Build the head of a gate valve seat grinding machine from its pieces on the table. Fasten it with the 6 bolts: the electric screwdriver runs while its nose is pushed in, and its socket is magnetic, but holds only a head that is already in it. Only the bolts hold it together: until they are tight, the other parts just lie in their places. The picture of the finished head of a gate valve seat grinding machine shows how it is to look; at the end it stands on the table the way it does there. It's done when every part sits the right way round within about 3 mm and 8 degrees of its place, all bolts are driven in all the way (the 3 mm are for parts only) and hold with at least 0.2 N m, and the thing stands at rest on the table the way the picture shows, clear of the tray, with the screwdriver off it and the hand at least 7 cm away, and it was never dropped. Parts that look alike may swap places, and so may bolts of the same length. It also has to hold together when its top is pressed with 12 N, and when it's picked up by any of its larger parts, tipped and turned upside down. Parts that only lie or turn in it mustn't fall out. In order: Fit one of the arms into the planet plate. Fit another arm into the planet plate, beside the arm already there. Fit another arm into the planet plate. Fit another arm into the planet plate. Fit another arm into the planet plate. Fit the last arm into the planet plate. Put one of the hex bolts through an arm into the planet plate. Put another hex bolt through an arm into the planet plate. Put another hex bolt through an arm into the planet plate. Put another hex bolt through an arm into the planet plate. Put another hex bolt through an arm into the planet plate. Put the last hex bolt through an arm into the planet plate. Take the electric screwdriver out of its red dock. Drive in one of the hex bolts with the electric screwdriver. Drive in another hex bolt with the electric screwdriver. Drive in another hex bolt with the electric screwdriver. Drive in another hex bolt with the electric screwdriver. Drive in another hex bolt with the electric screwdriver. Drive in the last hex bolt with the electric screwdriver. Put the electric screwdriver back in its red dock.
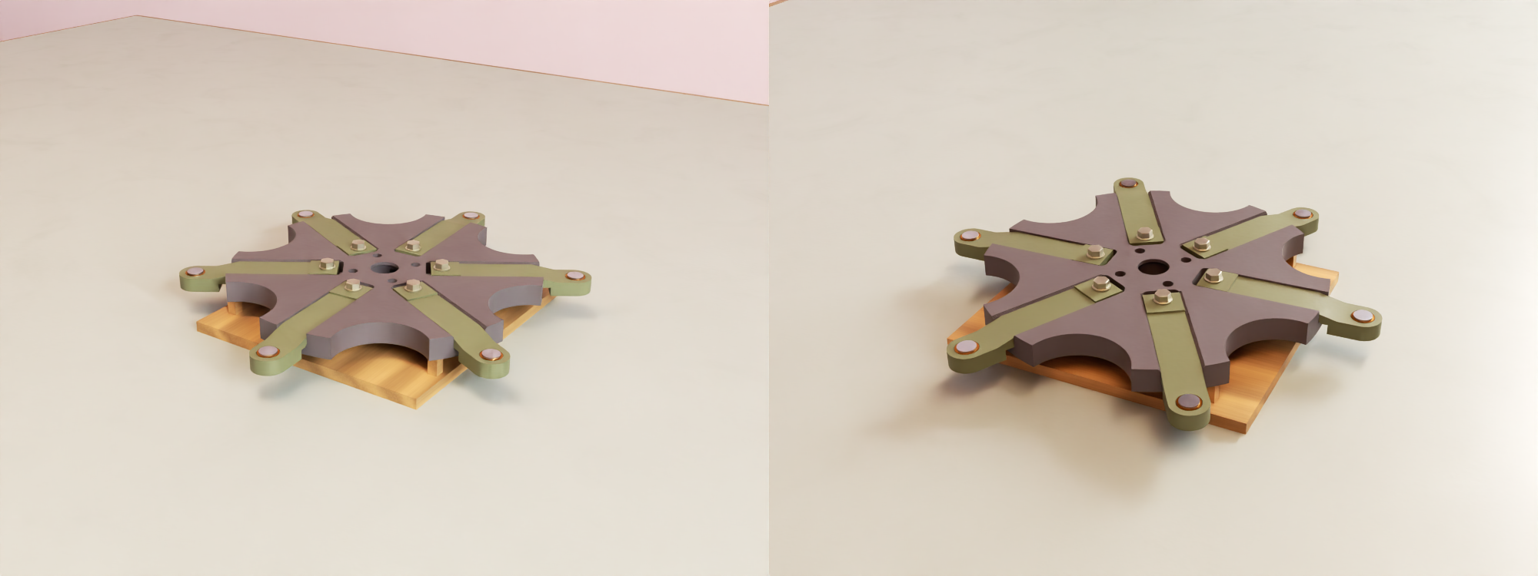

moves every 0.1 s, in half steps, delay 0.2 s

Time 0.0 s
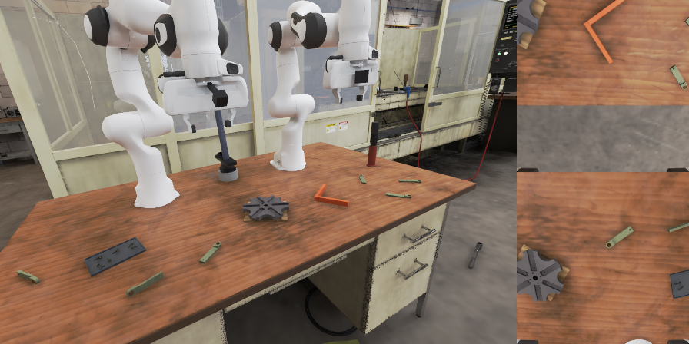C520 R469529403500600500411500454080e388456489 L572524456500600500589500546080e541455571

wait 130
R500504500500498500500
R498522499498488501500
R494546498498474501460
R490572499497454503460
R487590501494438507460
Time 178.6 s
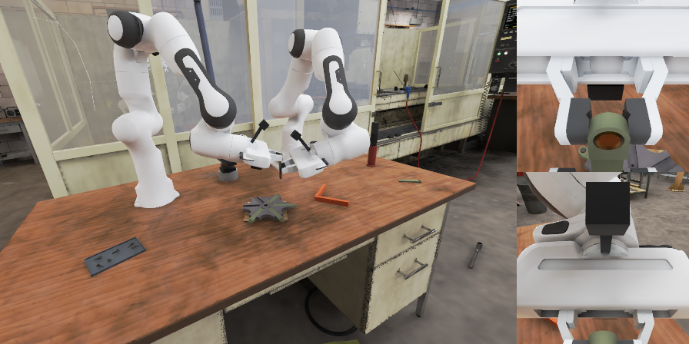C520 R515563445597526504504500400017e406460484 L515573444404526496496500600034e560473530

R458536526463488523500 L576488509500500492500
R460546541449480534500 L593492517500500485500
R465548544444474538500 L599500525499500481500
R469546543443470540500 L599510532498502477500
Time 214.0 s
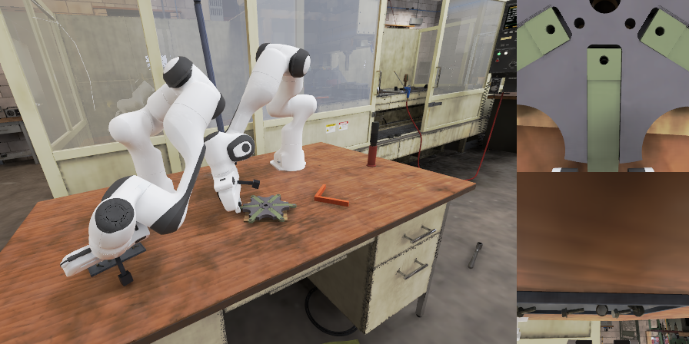C520 R386613394448571547433500426013e449507460 L475616457525597500499501400030e525486516

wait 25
R498502501
R494506507
R489510511
R487510511
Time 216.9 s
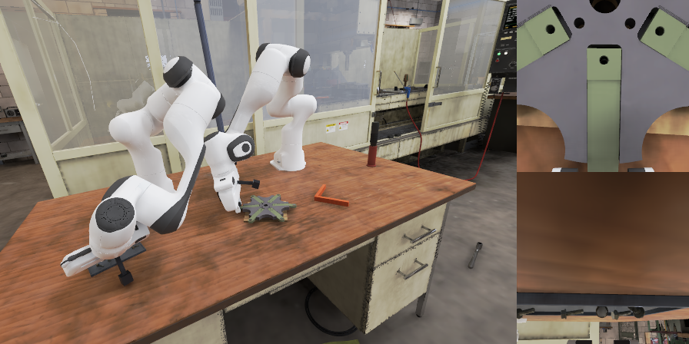C520 R385613394448571547433500425013e449507461 L475616457525597500499501400030e525486516

R489510509
R495510505e504510499
R498510501
R500510500
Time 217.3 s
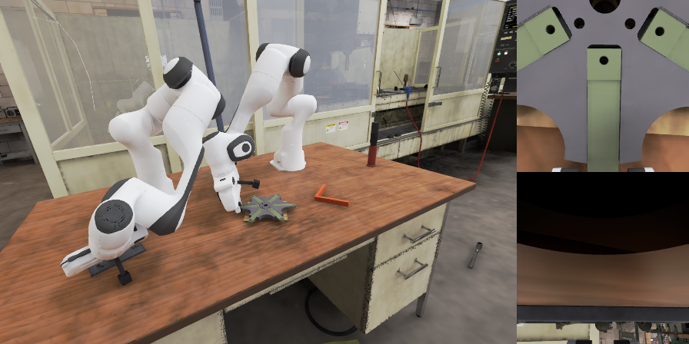C520 R383616396448571547433500425013e450508460 L475616457525597500499501400030e525486516

R502508501
R500506500
hold
R498504499
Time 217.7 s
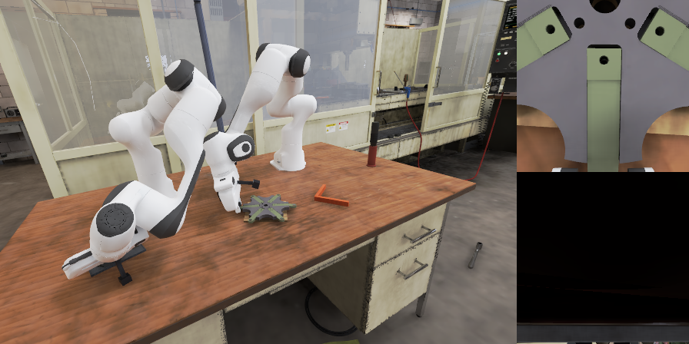C520 R383617396448571547433500425013e450509460 L475616457525597500499501400030e525486516

R500504500
R500504500
R500506500500500500487
hold
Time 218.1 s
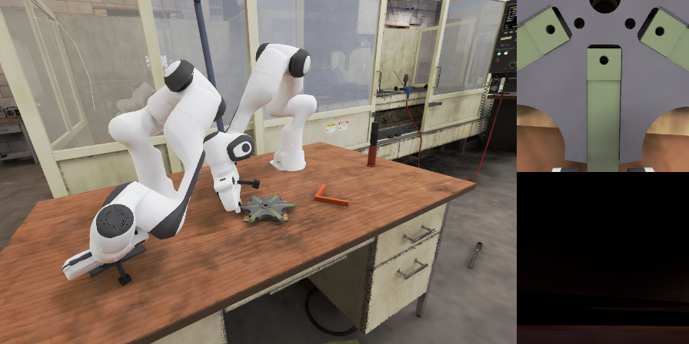C520 R383618396448571547433500425013e450509460 L475616457525597500499501400030e525486516

hold
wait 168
R501500502
R501480502
R504452499499500498500
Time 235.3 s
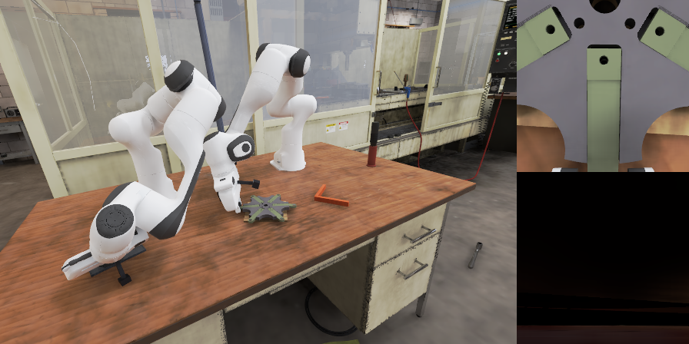C520 R383618396447571547433500425008e450509460 L475616457525597500499501400030e525486516

R516424494494500492500e492446537
R529408492491500489500
R543404487487500486500
R548406482485502486500e477436552
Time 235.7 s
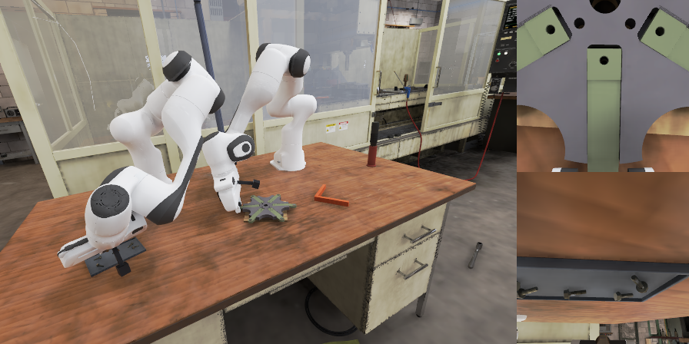C520 R386603395451576544434500425008e448498467 L475616457525597500499501400030e525486516

R553408481486502484500
R552408483486500484500e473446553
R552408485487500486500
R549408487492500490500
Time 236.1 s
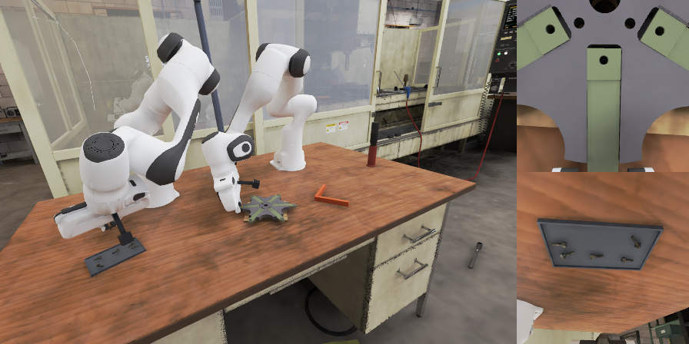C520 R397583392462586534433500426008e442485478 L475616457525597500499501400030e525486516

R545404488499500498500e486478529
R543400487505500504500
R545398488508500508500
R542400489511500511500e500500494
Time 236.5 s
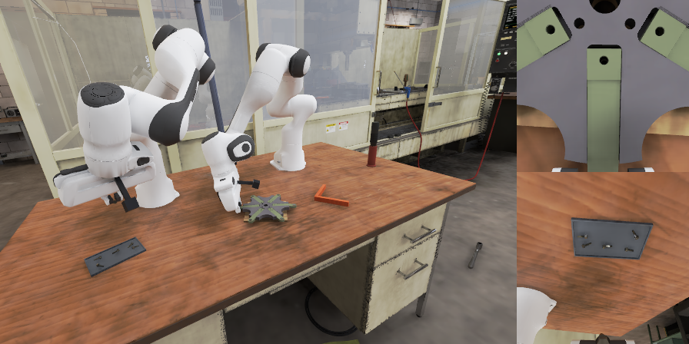C520 R407563389465588531433500425008e438479486 L475616457525597500499501400030e525486516

R544400491513500514500
R544400491515500514500
R544402489515500514500e501508467
R542408489515502514500
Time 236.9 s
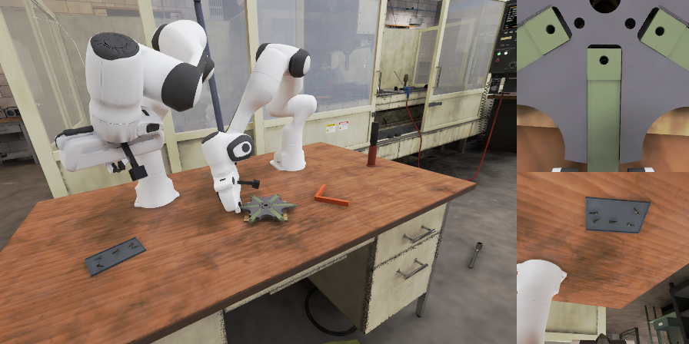C520 R416541387457582538434500425008e437478484 L475616457525597500499501400030e525486516

R536418489513502514500
R529428492511502511500
R526444495512500510500e504516464
R519458497508500508500
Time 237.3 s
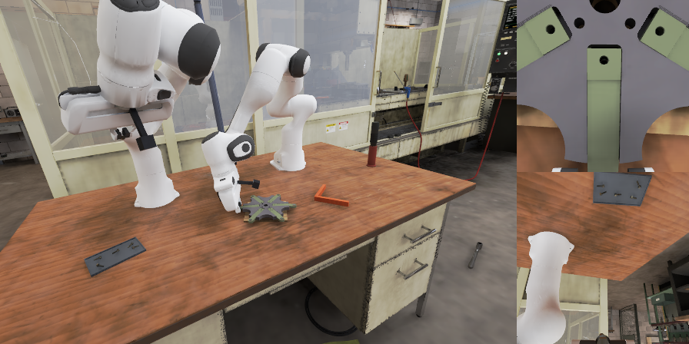C520 R424523385450575544433500425008e437480477 L475616457525597500499501400030e525486516

R511480499
R502494499
hold
R502500501502500501500
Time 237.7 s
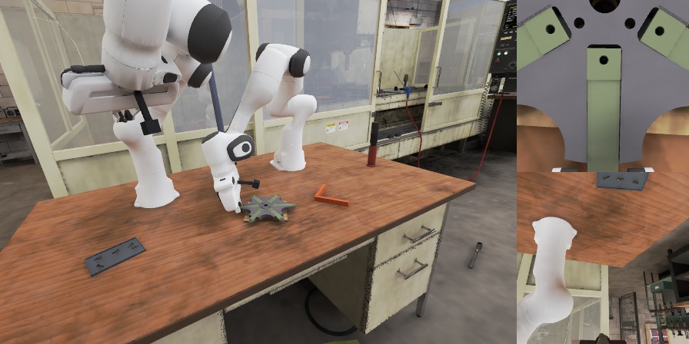C520 R426518385448571547433500425008e438481473 L475616457525597500499501400030e525486516

hold
hold
hold
hold
R501502498498500499500
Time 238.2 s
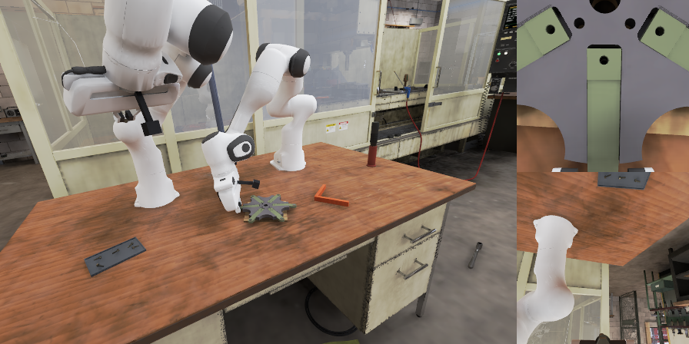C520 R427518385448571547433501425008e438482473 L475616457525597500499501400030e525486516

R508510494497498497500e494492500
R517516492495498495500e484484500
R525522490492496492500e475476501
R530524488491494489500e466468503
R534522489489494487500e454462502
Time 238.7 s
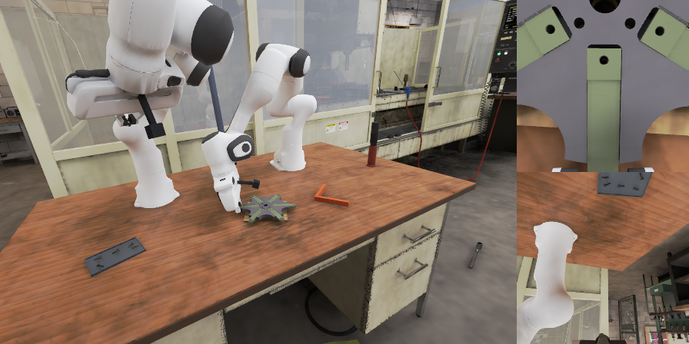C520 R430521383449574544434500425008e435479473 L475616457525597500499501400030e525486516

R530520488488496484500e442456501
R524518488486496482500e430452499
R514518487485496479500e416450497
R499518487485496479500e403450498
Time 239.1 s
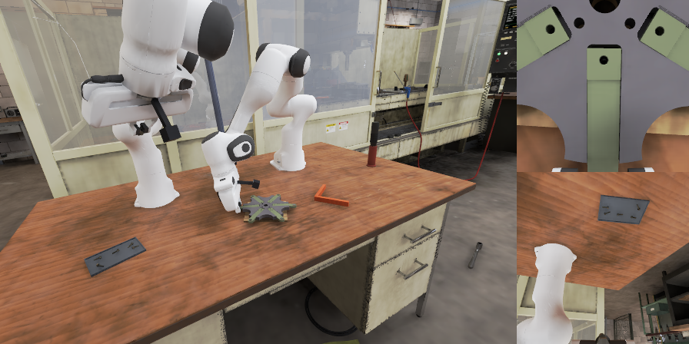C520 R436525381456582536437500422008e424471472 L475616457525597500499501400030e525486516

R487518488483496479500e399456499
R480516490483496479500e399462503
R477512494485496479500
R476506497485496479500
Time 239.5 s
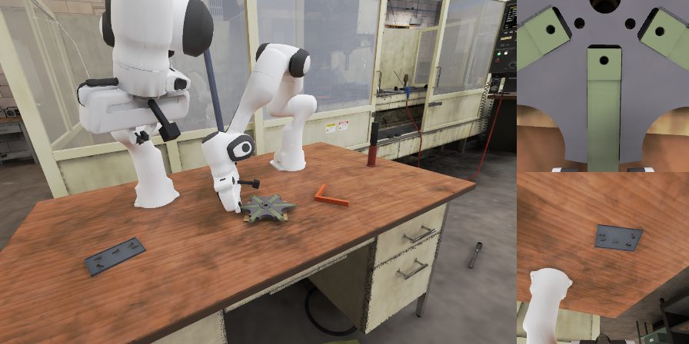C520 R435529378467591525439500421008e404462472 L475616457525597500499501400030e525486516

R479500500485494479500
R482490503485494479500e430484528
R488484507486494482500
R490474512485494479500e454488545
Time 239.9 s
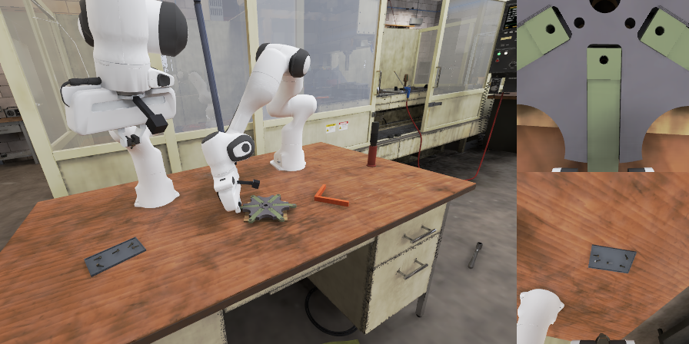C520 R430530378480597515442501418008e389458476 L475616457525597500499501400030e525486516

R492466514487496480500
R496470515490496485500e476494543 L500500500
R496470513491496487500
R499474512493498488500e490498537
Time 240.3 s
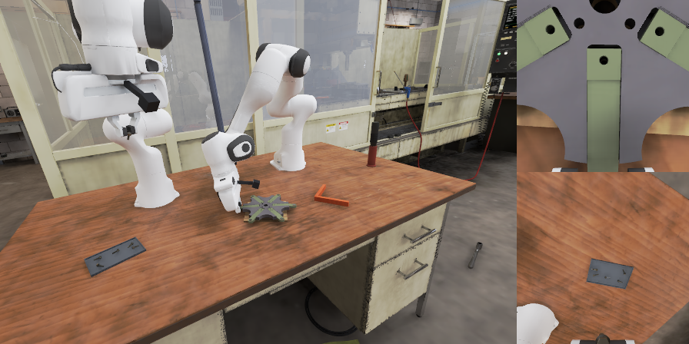C520 R429523381493600505445500416008e381456485 L475616457525597500499501400030e525486516

R499480512494500490500
R500484508496500493500
R498490506
R499498502
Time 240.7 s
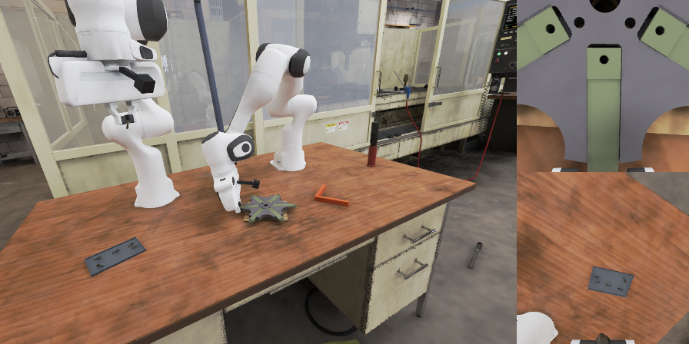C520 R428518383500600500446500416008e379455492 L475616457525597500499501400030e525486516

hold
hold
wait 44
R500492500 L500492500
R501474502500498500500 L498474499
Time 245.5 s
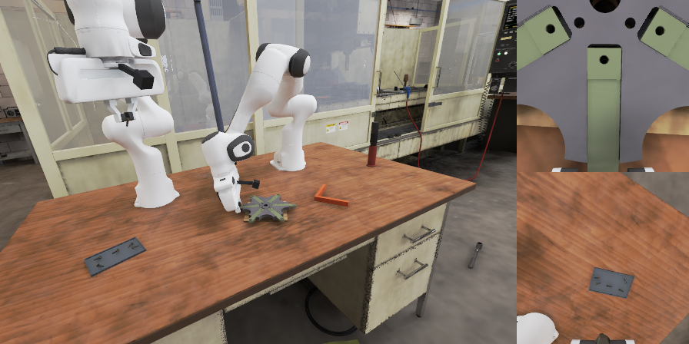C520 R428518383500600500446500416008e378455492 L475616457525597500499501400030e525486516

R511464511500492500500 L508456500
R534476534503478503500e505500514 L535446508499500502500
R553502556507466506500 L566448516499500504500
R559530564509458507500 L587462524501500504500
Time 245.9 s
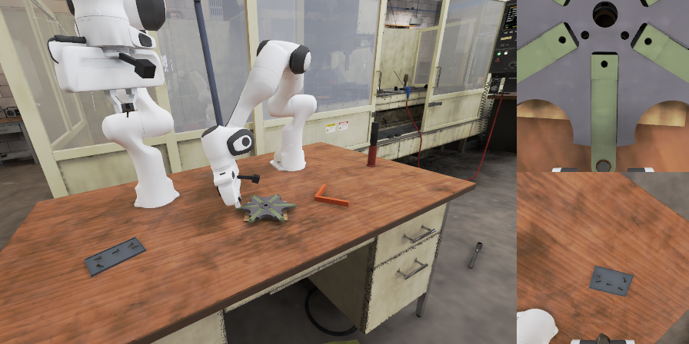C520 R432513387500600501453501412008e378455494 L478608458524597500499500400030e528480521

R560548562510454503500 L596476529501500504500
R562556563512450501500 L602486528503500505500
R560558560512446501500 L603488526503500505500
R557562557514444502500 L603488526503500505500
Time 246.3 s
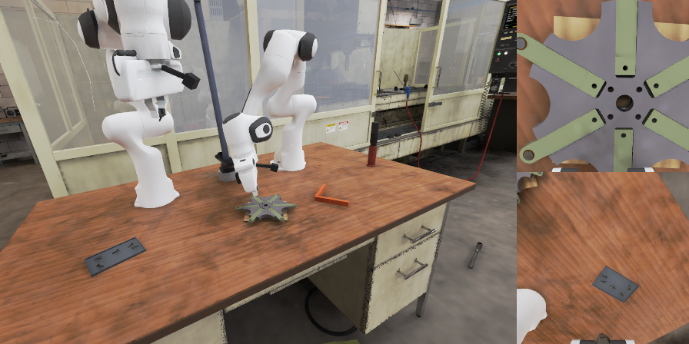C520 R444522400495600507486506401008e379455495 L497601463521598499498500400030e536470531

R557564555514442502500 L599486525500500506500
R557562555516440500500 L599484525500500506500
R557562557519440497500 L599484525500498506500
R556564559520438495500 L597486523502498507500
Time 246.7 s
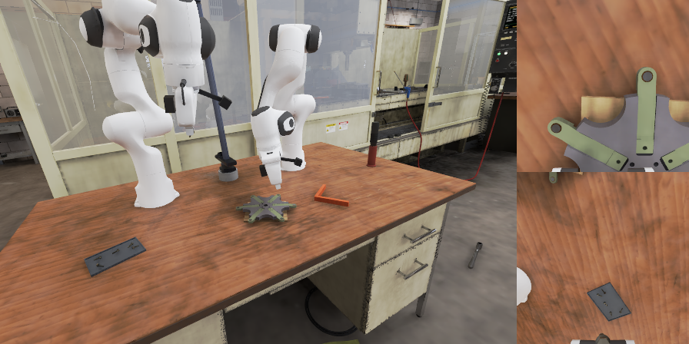C520 R457535413489598514530517406008e384455491 L519598469516599499497500400030e541463542

R556564559520438495500 L597486523502500507500
R554564559520438495500 L599484523500500506500
R552564558522438494500 L601482524501500504500
R552564558525438490500 L599482523501500504500
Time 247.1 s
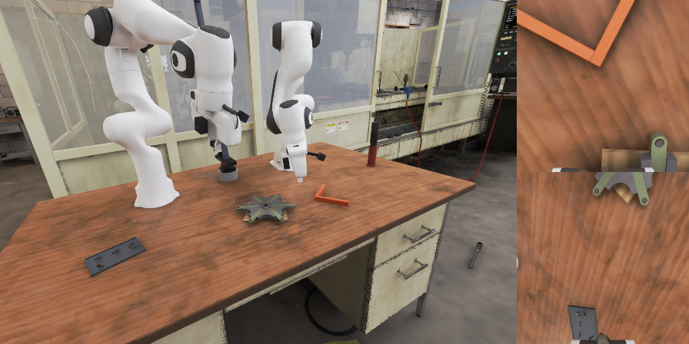C520 R469549425483596522570528434008e392456486 L540595474511599499497500400030e544460551

R553566556525440490500 L595480524500500506500
R555566555524442488500 L594480526500500506500
R553566554524444488500 L596478529501500504500
R552568554527446487500 L596476527501498504500
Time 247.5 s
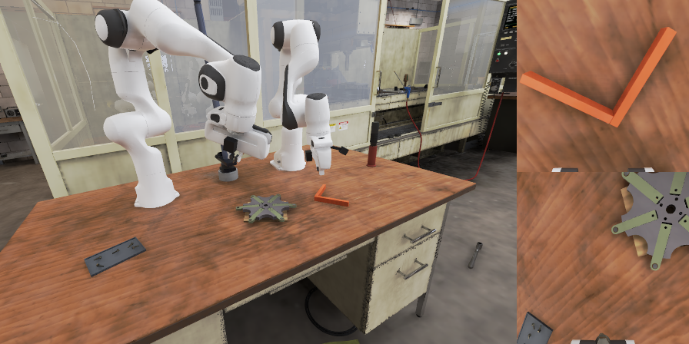C520 R480563438477592530593531479008e403460480 L561591479506600499496500400030e544458558

R552570554527448487500 L594476526501498504500
R552574554525450486500 L594476528501500504500
R551574549523452486500 L590474527501500502500
R549576547523456486500 L577478521501500502500
